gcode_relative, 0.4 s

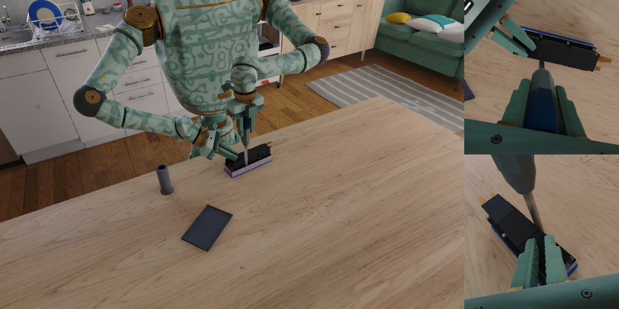R 369 -77 832, 42 71 -57, 86 -51 0, 10. L 392 -38 942, -1 0 -100, -7 100 0, 29. Base. Camera 1135 -426 1517, -71 32 -63, 45 89 -5

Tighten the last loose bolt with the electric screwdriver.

T2 G91 G1 X1.7 Y0.5 Z15.4 A0.0 B0.0 C0.0 S0.0
